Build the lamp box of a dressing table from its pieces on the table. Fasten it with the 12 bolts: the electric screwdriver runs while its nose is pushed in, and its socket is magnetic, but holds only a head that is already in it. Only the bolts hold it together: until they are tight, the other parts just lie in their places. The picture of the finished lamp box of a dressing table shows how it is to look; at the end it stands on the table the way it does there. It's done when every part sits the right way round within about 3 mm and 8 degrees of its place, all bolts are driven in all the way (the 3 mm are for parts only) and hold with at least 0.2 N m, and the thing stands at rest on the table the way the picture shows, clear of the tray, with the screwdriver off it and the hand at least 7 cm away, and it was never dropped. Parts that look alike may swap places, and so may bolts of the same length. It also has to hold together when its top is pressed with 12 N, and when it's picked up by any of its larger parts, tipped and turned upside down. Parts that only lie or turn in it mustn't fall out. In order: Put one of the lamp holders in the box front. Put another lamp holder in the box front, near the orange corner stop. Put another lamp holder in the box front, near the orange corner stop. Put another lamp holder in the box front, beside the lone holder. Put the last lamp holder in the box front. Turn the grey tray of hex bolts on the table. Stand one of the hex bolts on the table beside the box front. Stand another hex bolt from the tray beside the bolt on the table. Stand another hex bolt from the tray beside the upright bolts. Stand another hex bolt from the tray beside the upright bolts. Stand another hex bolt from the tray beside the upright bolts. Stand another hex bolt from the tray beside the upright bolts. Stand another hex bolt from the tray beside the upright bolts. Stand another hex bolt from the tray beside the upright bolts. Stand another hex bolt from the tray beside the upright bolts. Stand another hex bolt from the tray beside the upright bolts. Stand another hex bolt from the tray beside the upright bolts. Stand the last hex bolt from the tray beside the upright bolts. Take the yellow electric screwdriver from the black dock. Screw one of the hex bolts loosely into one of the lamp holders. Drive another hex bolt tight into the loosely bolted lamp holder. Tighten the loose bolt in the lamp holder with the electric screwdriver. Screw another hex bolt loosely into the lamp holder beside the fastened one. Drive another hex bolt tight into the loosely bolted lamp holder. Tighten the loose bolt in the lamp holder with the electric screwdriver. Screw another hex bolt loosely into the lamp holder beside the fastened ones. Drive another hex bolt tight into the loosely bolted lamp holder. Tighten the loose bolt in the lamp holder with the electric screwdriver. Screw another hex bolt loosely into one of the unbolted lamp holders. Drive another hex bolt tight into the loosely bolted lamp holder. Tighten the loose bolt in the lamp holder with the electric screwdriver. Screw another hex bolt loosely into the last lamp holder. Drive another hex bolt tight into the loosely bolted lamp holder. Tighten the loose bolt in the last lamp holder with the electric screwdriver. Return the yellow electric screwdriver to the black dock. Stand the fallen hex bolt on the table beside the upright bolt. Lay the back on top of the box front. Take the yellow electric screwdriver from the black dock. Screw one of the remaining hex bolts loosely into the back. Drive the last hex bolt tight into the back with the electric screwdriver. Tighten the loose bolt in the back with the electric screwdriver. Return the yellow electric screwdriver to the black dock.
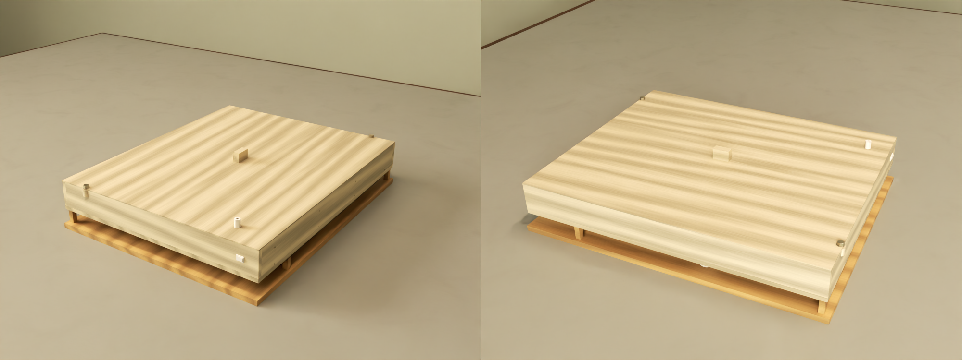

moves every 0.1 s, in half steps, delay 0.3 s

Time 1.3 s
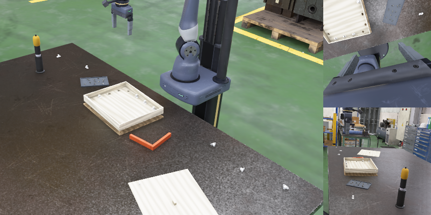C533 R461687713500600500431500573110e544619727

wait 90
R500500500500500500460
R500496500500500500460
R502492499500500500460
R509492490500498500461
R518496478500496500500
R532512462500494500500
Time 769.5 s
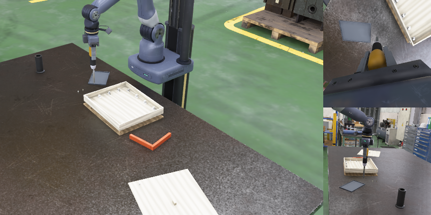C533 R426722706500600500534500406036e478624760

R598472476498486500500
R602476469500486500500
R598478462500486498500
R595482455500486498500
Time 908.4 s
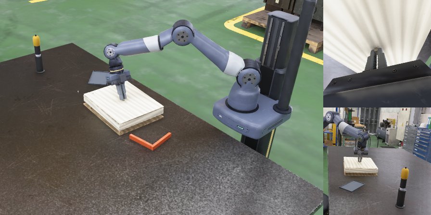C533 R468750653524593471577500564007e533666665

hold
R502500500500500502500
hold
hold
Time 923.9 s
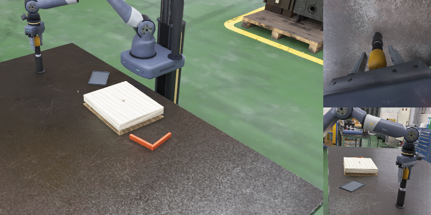C533 R344730745500600500535500594058e422650772

R502498500
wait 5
R502498500500500500460
R502498500500500500460
R501498502500500500460
R501498502500500500460
R502498500500500500463
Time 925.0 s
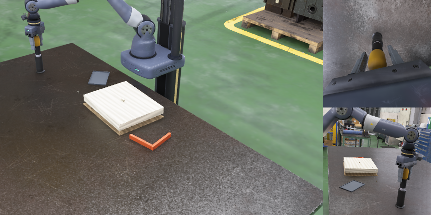C533 R344730745500600500535500594052e422650772

hold
hold
hold
hold
hold
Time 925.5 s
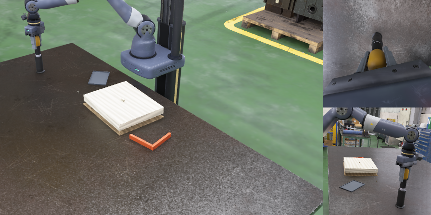C533 R344730745500600501535499594036e422650772

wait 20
R502494500
R502488500
R502472500
R501452502
R501426502
R500406502
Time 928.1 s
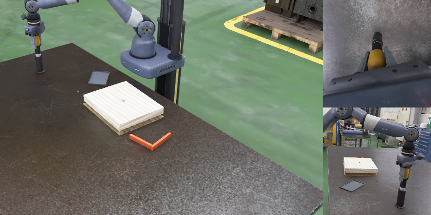C533 R344728745500600500535500594036e422650772

R498402493
R493416478
R493452451
R496494421
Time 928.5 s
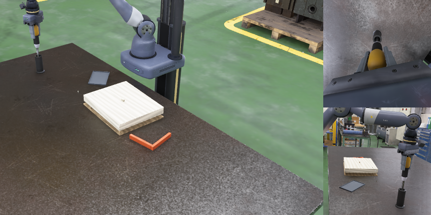C533 R344712745500600500535500594036e424648772

R516528415
R546542429
R572540458
R590536487
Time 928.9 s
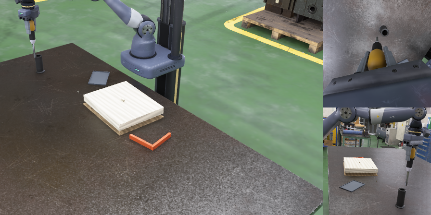C533 R343705732500600501535499594036e420654767

R595532508
R588526519
R573522522
R551516518
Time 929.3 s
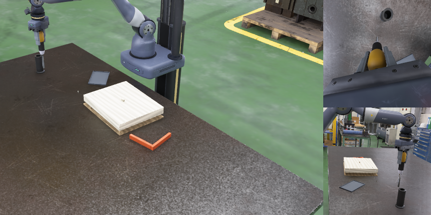C533 R359715724500600500535500594036e431645764

R534512514
R517508508
hold
hold
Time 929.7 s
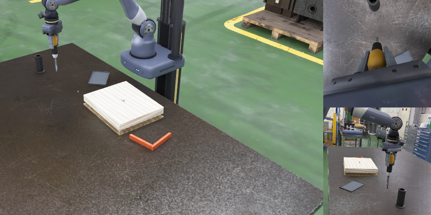C533 R373720728500600500535500594036e442635768

hold
R501498502
hold
hold
hold
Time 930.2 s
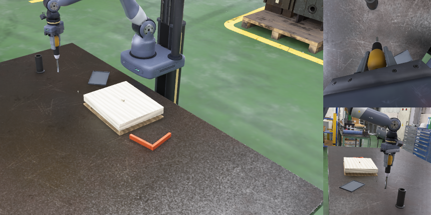C533 R374721729500600500535500594036e443634769

hold
B500504500
B500513500
B500526500
B501539500
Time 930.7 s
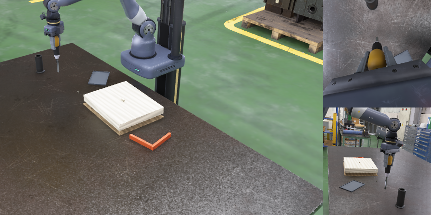C533 R374721729500600500535500594036e443634769

B501550500
B501556500
B501560500
B501562500
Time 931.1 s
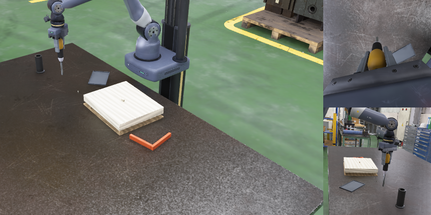C533 R383721719500600500535500594036e450634761

B501561501
B501555501
B500548500
B500538500
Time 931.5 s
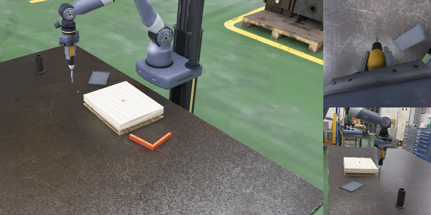C533 R401721699500600500535500594036e467634742

B500527500
B501513500
hold
hold
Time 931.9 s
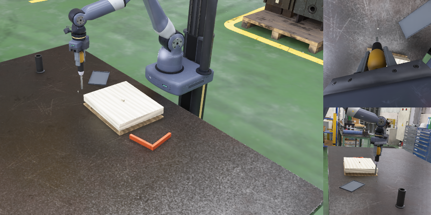C533 R414721684500600501535500594036e482634726

hold
hold
hold
hold
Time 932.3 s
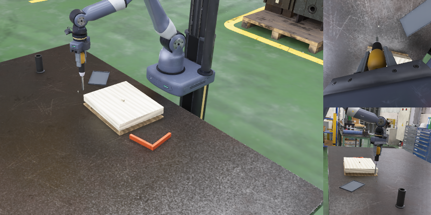C533 R415722683500600500535500594036e484634723

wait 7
R501498502
R501500502
R502506500
R502512500
R502512500
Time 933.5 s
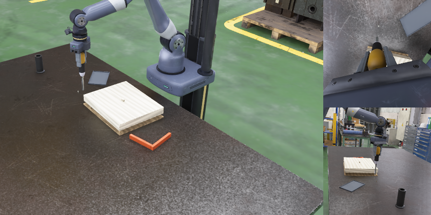C533 R415722683500600500535500594036e484634723

R502508500
R502502500
hold
R501498502
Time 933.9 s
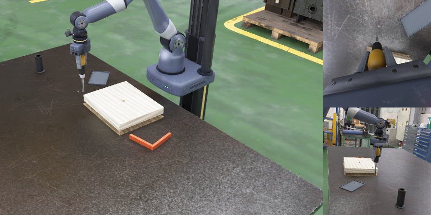C533 R415724683500600500535500594036e483635723

hold
hold
hold
hold
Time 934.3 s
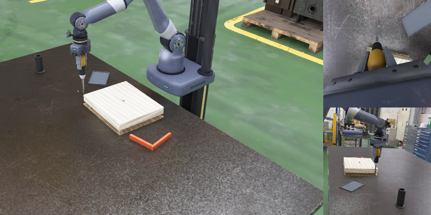C533 R415725683500600500535500594036e483635723

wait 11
R495504503
R490512506
R493520504
R500524502
R501520502
R501512502
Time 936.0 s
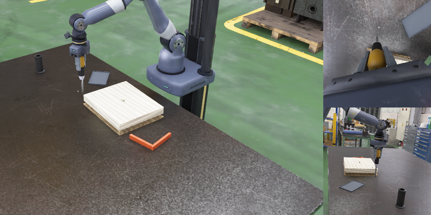C533 R414727684500600500535500594036e482636723

hold
hold
hold
hold
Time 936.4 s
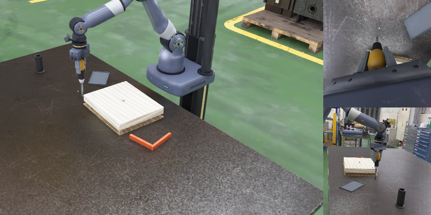C533 R414731684500600500535500594036e480637722

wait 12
R502494500
R502486500
R500478500
R500476502
R502480499
R509488496
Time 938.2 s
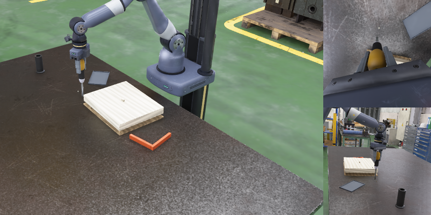C533 R414730684500600500535499594036e481637722

R512492493
R512494493
R510496494
R506500499
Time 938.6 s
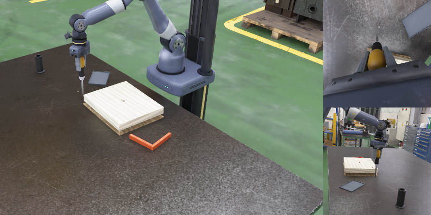C533 R415727683500600500535500594036e482636722

R502504500
R501504502
hold
R501498502
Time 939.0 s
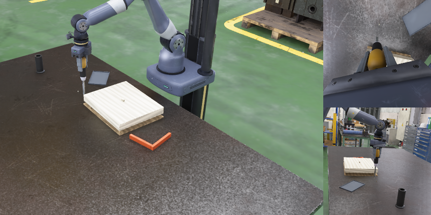C533 R416727682500600500535500594036e483635722

hold
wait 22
R500500502
R500504502
R501504502500490500500
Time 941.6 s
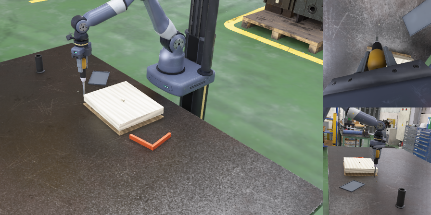C533 R416728682500600500535500594036e483636722

R501500502500476500500
R501500502500456500500
R501500502500436500500
R502500500500426500500
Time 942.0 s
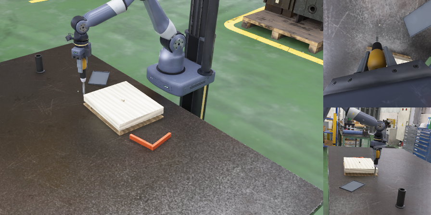C533 R416729682500600500530500595036e483636722

R502500500500420500500
R502500500500420500500
R502500500500416500500
R502500500500414500500
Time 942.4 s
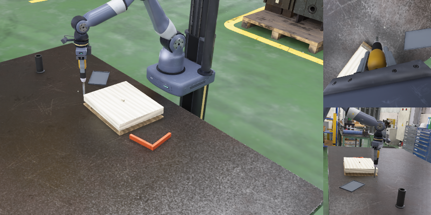C533 R416729682500600500481500598036e483636722

R502500500500412500500
R500500502500414500500
R500500502500414500500
R501500502500416500500
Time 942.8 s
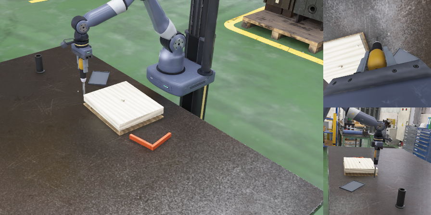C533 R416729682500600500427500568036e483636722

R502500500500414500500
R502500500500414500500
R501500502500420500500
R501500502500422500500
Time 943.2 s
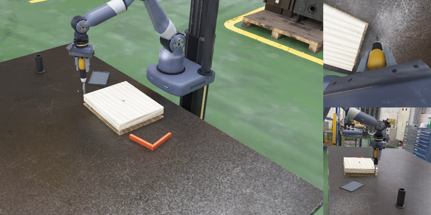C533 R416729682500600500400500509036e483636722

R501500502500426500500
R501502502500446500500
R500502502500476500500
R500502500
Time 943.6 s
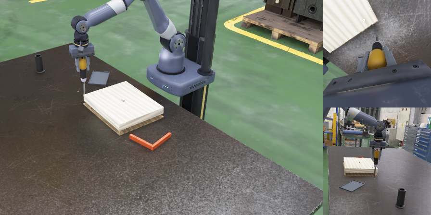C533 R417729682500600500413500451036e483636722

hold
hold
R501502502
hold
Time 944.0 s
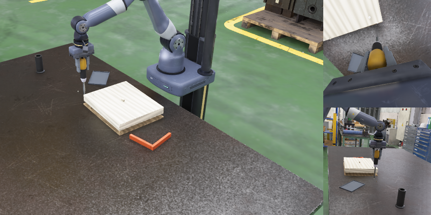C533 R417729682500600500423500436036e482636722

hold
hold
hold
hold
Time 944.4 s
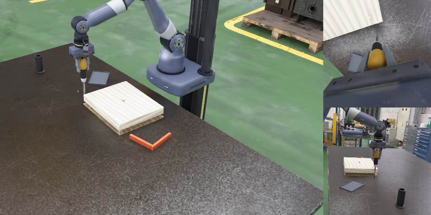C533 R417729682500600500423500436036e483636722

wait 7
R500502502500506500500
R500500500500518500500
R500500500502536500500
R502500500502558500500
R501502502500572500500
R500500502498580500500
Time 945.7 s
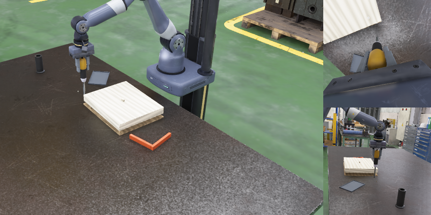C533 R417729682500600500418500443036e482636722

R500498502500582500500
R500498500500584500500
R502498500500586502500
R502498500500588500500
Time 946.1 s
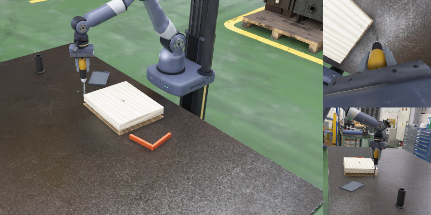C533 R416729682501600500400500494036e482636722

R500498500500586500500
R500498502500586500500
R500498502500586500500
R500498502500584500500
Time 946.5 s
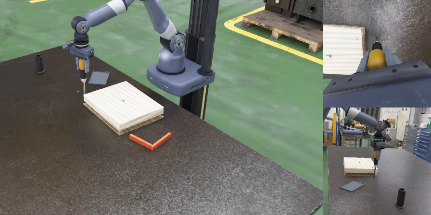C533 R416729682500600500417500556036e482636722

R501498502500584500500
R501498502500584502500
R501498502500580502500
R500498502500576500500
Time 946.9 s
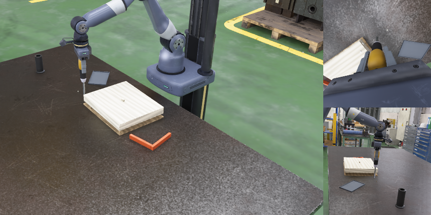C533 R416729682500600501468500595036e482636721

R500498502500564500500
R502498500500536500500
R502500500
hold
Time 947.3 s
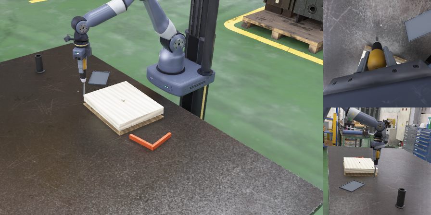C533 R416729682500600500525500597036e482636722

hold
hold
hold
hold
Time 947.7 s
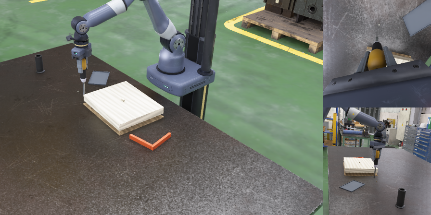C533 R416729682500600501535499594036e482636722

hold
hold
hold
hold
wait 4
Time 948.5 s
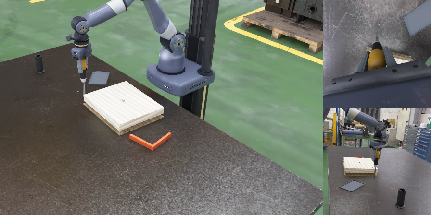C533 R416729682500600501535499594036e482636722

hold
hold
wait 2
R502496500
R501490502
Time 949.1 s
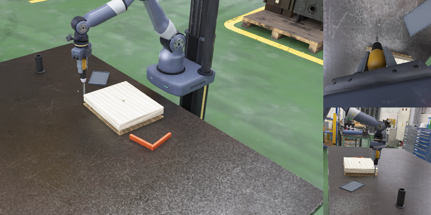C533 R416729682500600501535499594036e482636722

R501480502
R502464500
R505446495500496500500
R514434483500488500500
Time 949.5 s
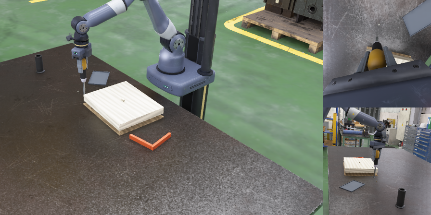C533 R417729682500600501535499594036e483636722

R529426464500474502500
R544428447500462502500
R552440437500454500500
R554454431500450500500
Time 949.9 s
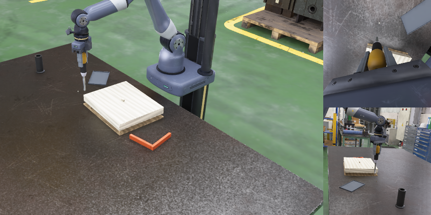C533 R418719680500600501531499595036e486634723

R557464427498446500500
R561468426498444500500
R561474426500444500500
R564476423500444500500
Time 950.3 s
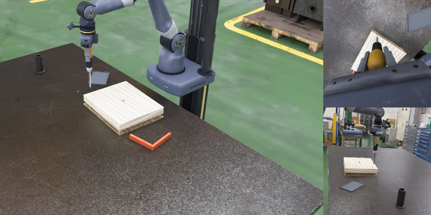C533 R428706667499600501498499600036e492631720

R564478423500444500500
R561478424498444500500
R559480426498444500500
R562484422500442500500
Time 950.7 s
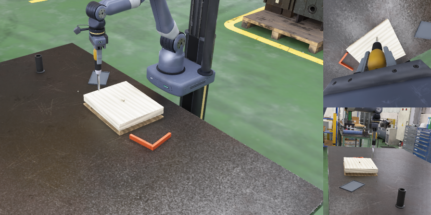C533 R441700649499600500457499590036e497632713

R562486422500444500500
R564492423498442500500
R561500424498442500500
R556514429500448500500
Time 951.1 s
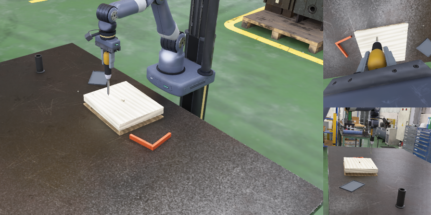C533 R454696632499600500423499564036e500636704

R547532441500456500500
R535544457498468500500
R520542476498482500500
R510536492500492500500
